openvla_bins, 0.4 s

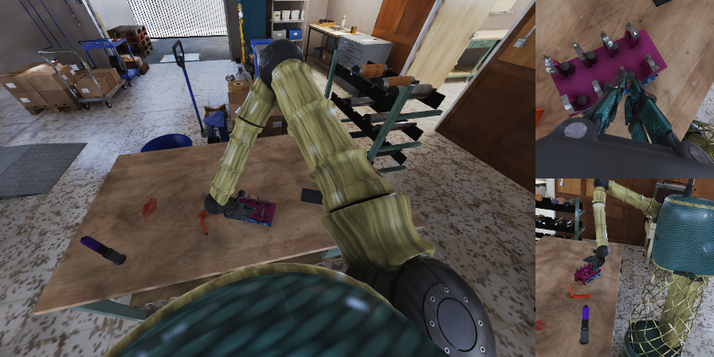R -97 163 860, 41 31 86, 56 66 -50, 12. Base. Head -27 47. Camera 1619, 0 -68 -73

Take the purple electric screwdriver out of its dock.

130 104 105 101 106 152 119 128 128 128 128 128
